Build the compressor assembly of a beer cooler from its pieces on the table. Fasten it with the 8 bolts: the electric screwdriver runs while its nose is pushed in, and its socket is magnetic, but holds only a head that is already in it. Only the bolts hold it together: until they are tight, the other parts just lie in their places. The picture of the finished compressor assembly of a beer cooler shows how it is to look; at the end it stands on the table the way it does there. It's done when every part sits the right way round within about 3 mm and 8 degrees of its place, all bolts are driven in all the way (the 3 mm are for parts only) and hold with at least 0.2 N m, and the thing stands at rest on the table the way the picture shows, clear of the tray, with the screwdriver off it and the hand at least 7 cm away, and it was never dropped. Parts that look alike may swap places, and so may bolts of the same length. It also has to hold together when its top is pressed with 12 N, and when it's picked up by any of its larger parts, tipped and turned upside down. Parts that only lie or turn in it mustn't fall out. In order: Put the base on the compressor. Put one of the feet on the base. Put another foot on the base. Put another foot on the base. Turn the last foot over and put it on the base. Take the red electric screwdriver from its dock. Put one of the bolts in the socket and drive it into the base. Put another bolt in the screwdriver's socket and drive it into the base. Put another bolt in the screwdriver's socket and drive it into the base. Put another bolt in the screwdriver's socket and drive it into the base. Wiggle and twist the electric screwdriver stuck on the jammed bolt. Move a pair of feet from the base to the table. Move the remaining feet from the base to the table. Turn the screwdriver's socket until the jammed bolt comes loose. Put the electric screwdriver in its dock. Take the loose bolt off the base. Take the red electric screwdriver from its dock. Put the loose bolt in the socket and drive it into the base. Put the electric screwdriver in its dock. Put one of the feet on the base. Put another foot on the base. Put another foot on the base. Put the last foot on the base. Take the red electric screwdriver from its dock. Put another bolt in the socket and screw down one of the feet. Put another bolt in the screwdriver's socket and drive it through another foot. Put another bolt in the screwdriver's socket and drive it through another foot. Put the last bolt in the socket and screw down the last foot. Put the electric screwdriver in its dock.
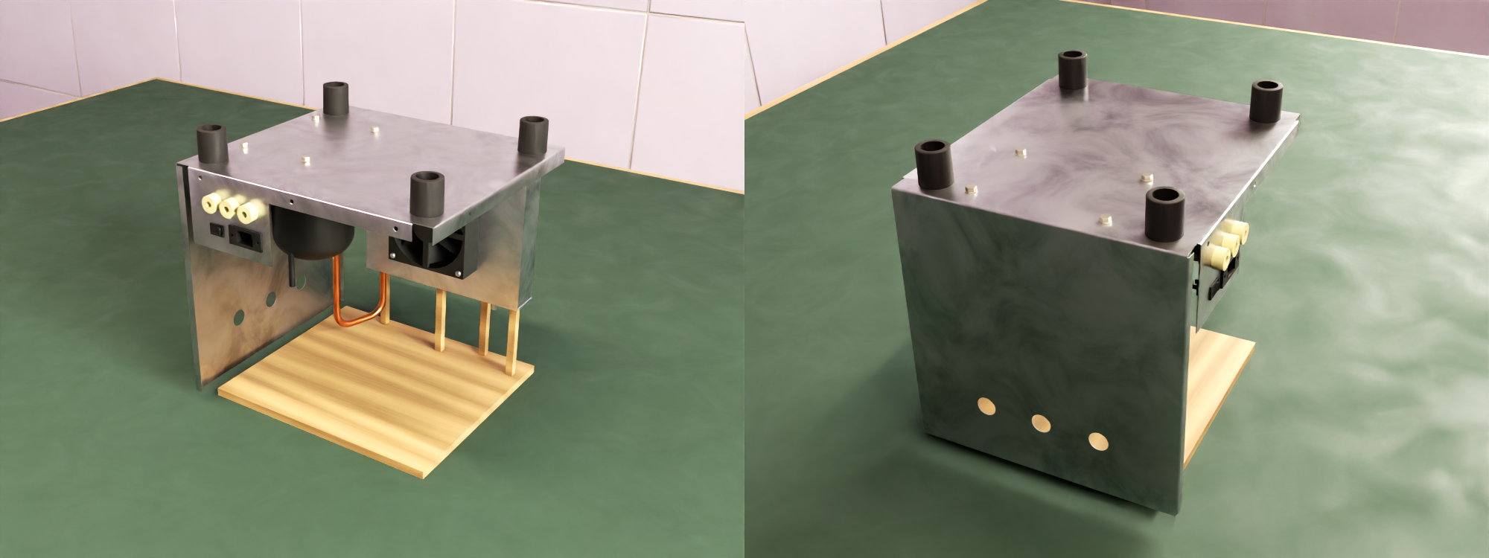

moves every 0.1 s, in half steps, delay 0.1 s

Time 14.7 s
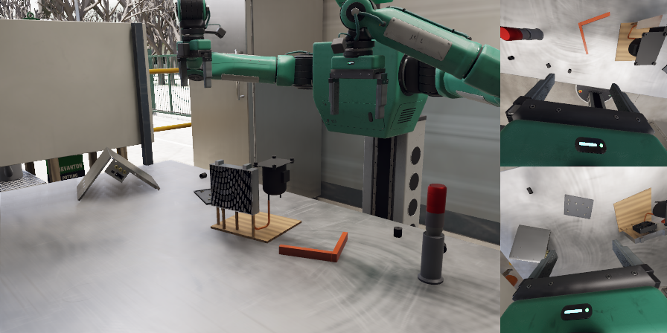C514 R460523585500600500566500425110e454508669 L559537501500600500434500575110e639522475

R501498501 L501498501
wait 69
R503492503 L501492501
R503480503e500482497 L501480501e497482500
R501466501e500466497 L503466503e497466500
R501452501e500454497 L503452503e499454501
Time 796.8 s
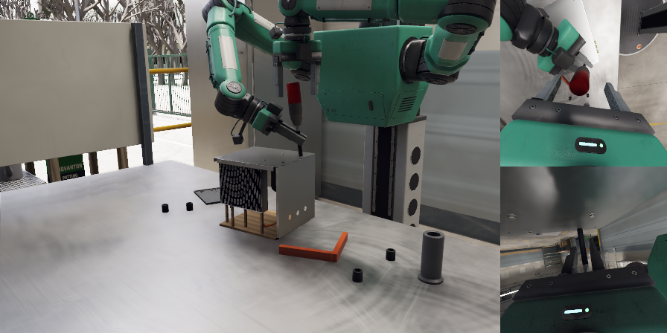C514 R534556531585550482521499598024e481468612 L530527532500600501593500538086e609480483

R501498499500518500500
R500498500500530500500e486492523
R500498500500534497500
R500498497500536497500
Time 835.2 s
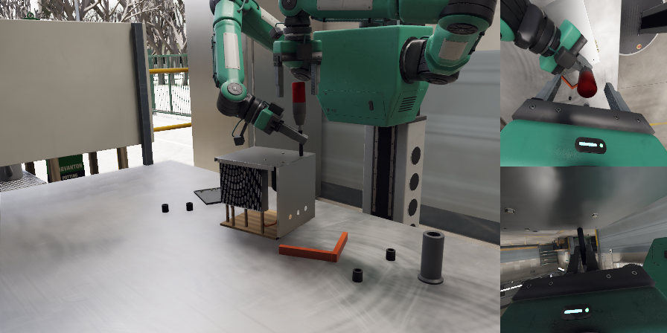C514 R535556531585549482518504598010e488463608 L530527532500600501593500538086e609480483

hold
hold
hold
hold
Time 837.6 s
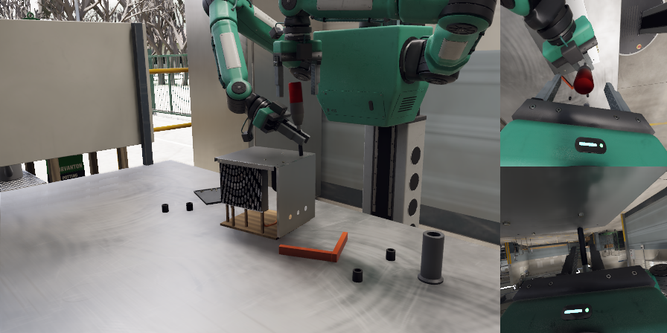C514 R535556530572549451556502583024e480462619 L530527532500600501593500538086e609480483

R499498499501534499500e451538547
R497498500501534499500
R499498499501534499500
R501500499501536499500
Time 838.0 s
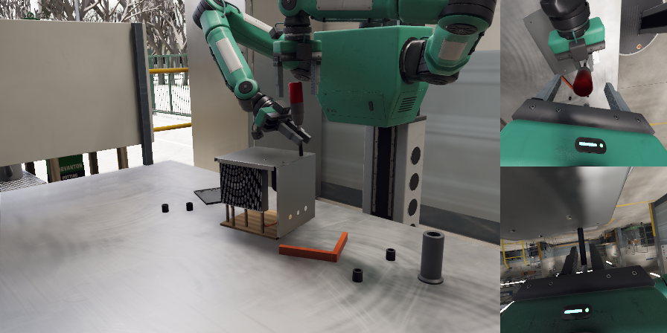C514 R534556529559549437573500568024e469471630 L530527532500600501593500538086e609480483

R500500500501534499500
R497500503501534499500
R496498501501534499500
R494500500500534500500e483648529
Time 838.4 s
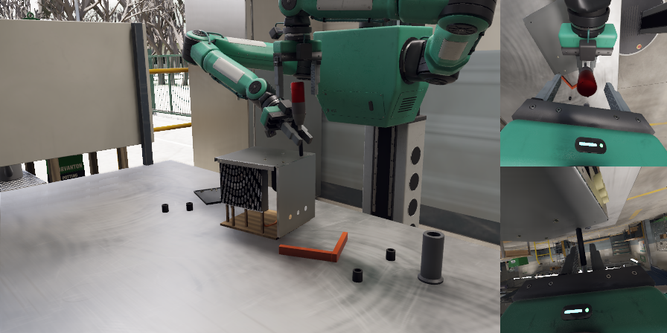C514 R534556529542550424588498548024e457502641 L529527532500600501593500538086e609480483

R496498498500536500500 Le496500501
R499500499501536499500
R499494499500536500500
R500502500501536499500
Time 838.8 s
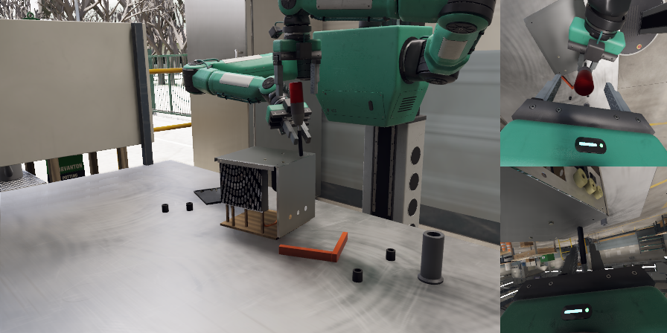C514 R532556528521551416597498523024e458522642 L530527532500600501593500538086e609480483

R500498500499532499500
R500498500499518499500
R501498501500506500500
hold
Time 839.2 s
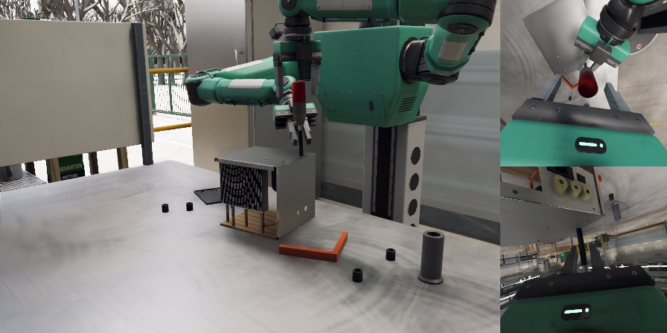C514 R532556528508551414600497508024e460528638 L530527532500600501593500538086e609480484

hold
R501498501500500500476
hold
hold
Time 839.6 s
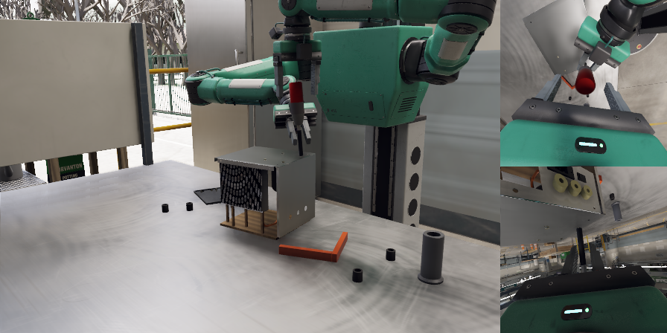C514 R532556528508551414600497508010e460528638 L530527532500600501593500538086e609480484

hold
hold
hold
R503500503500496500500
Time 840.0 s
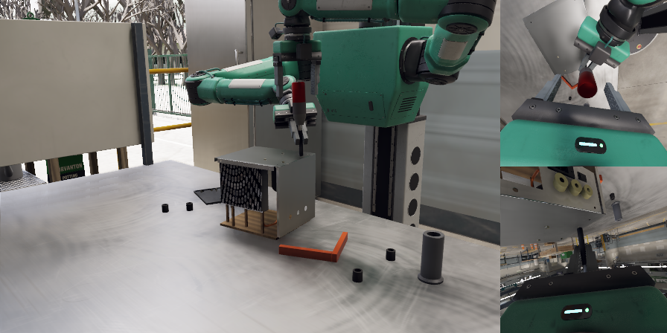C514 R532556528508551414600497508010e460528638 L530527532500600501593500538086e609480484

R504500504500482500500
R505500503500470500500
R507500505501464501500
R507502505501462501500
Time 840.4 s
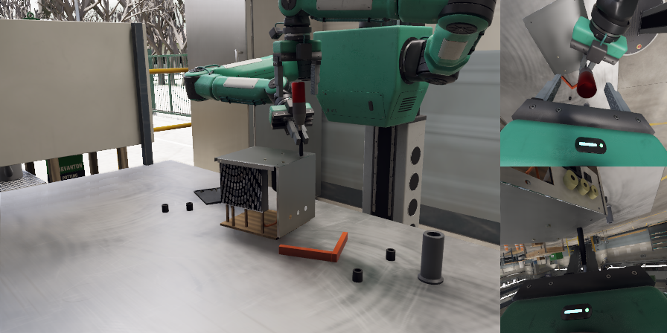C514 R533556528524550417596497526010e458521642 L529527532500600501593500538086e609480484

R507502505503462500500
R508502506503464500500
R507502507501470501500
R511502506500476500500
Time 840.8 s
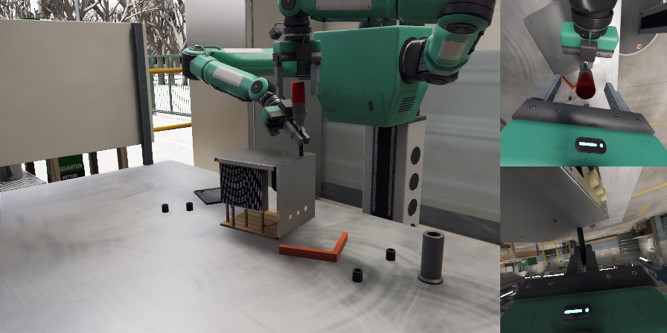C514 R534556528545550426586497551010e457501641 L529527532500600501593500538086e609480484

R511502506503478500500
R505502503501476501500e602294406
R503500503501472501500
R504500504501466504500
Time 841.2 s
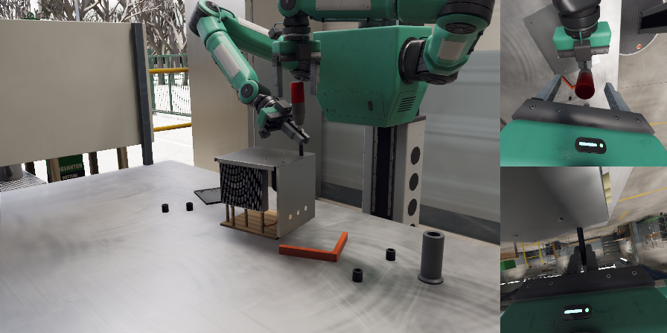C514 R534556529559549436575496566010e474465626 L530527532500600501593500538086e609480484

R503500506501464504500e558456445
R501498507501462501500e534488457
R501498507501462501500e520506466
R501498507500462503500e512516471
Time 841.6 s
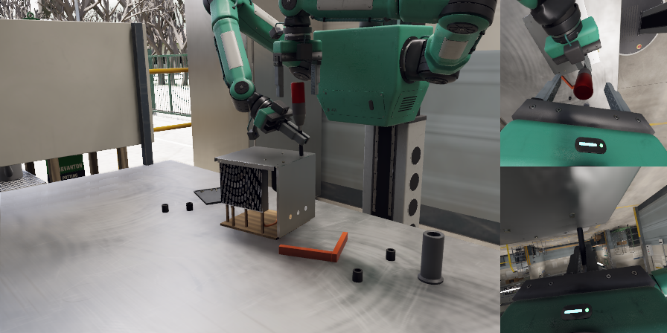C514 R535556529574550455553496584010e483460617 L530527532500600501593500538086e609480483

R501500507500464503500
R501498507499464501500
R500498506499464501500
R500498506500472503500
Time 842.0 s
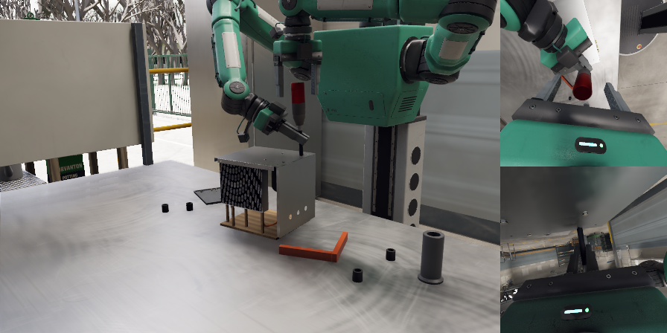C514 R535556530584550477528496596010e486463610 L530527532500600501593500538086e609479483

R498498504
hold
hold
hold
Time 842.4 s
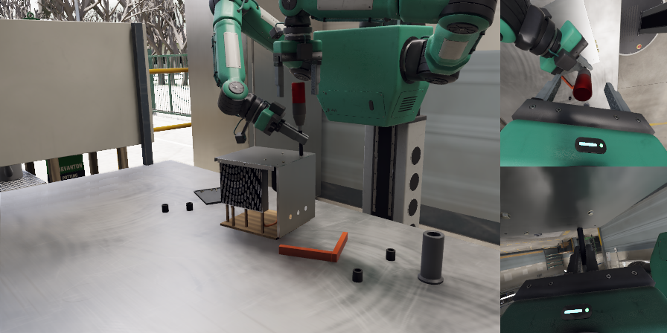C514 R536556531584550482523496597010e487463609 L530527532500600501593500538086e609479483

hold
hold
hold
hold
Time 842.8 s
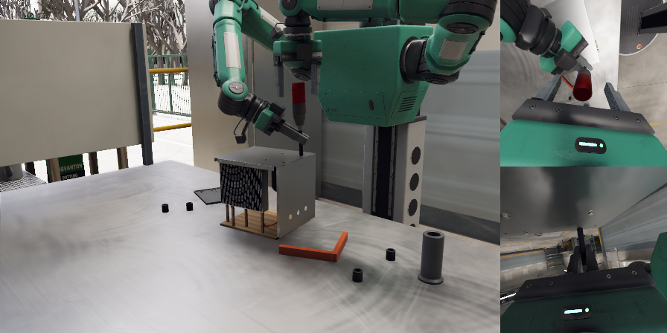C514 R536556531584550482523496597010e487463609 L530527532500600501593500538086e609479483

hold
hold
hold
hold
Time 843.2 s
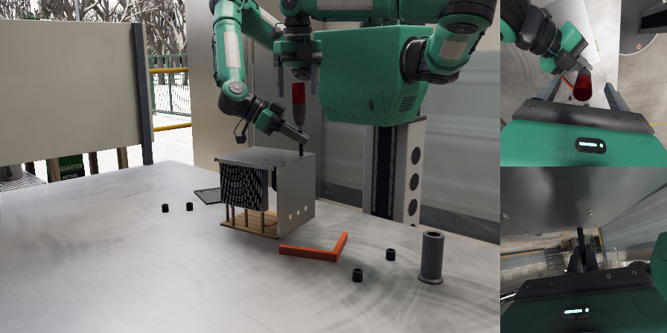C514 R536556531584550482523496597010e487463609 L530527532500600501593500538086e609479483

hold
hold
hold
hold
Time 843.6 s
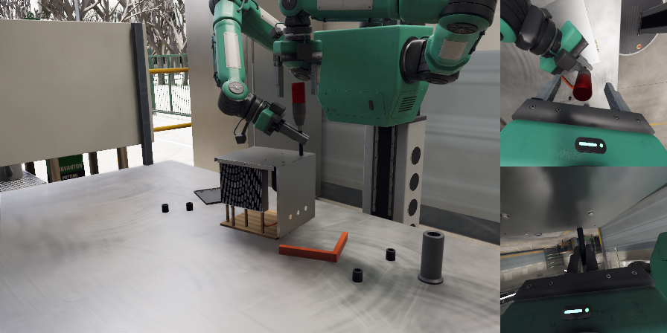C514 R536556531584550482523496597010e487463609 L530527532500600501593500538086e609479483

hold
hold
hold
hold
